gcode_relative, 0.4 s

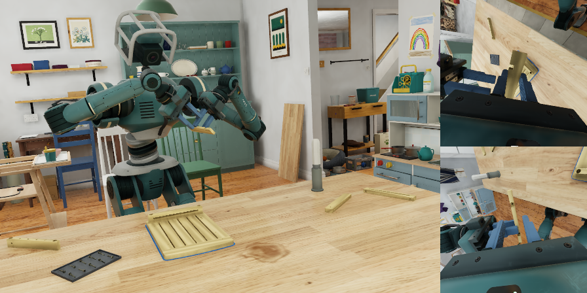R 423 -34 323, 0 71 -70, 0 -70 -71, 38. L 388 7 294, 0 -71 -71, 0 71 -71, 25. Base. Camera 1559 -754 447, -80 58 -16, 59 80 -8

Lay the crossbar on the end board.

T1 G91 G1 X-2.0 Y25.8 Z-28.0 A0.0 B0.7 C-0.7 S37.5
T2 G91 G1 X0.0 Y0.0 Z0.0 A0.0 B0.0 C0.0 S0.1
